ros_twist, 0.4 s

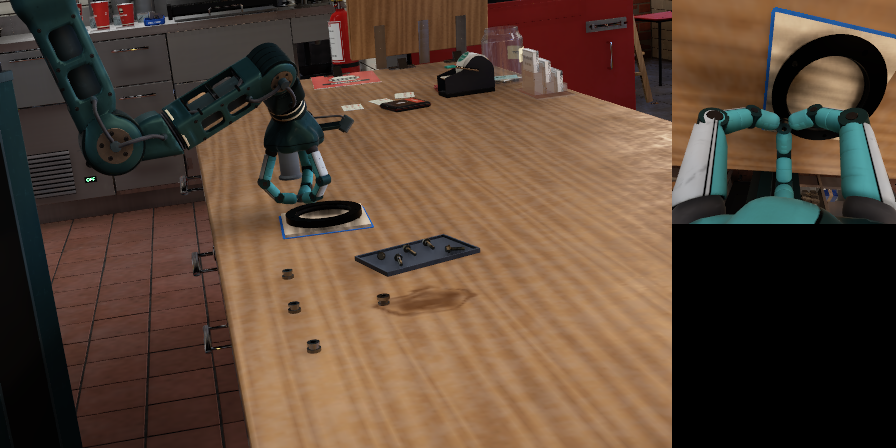R 332 278 786, 0 0 -100, 10 -99 0, 13, tips 0 -15 135, 13 7 136, -13 7 136. Base. Camera 995 -1219 1194, -36 89 -27, 93 35 -11

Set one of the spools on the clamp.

twist: {linear: {x: 0.001, y: 0.001, z: -0.011}, angular: {x: 0.04, y: -0.05, z: 0.00}}
gripper: {position: 0.010}
thumb: {thumb_x: 0.000, thumb_y: 0.000, thumb_z: 0.000}
index: {index_x: 0.000, index_y: 0.000, index_z: 0.000}
middle: {middle_x: 0.000, middle_y: 0.000, middle_z: 0.000}
cmd_vel: {linear: {x: 0.000, y: 0.000}, angular: {z: 0.000}}
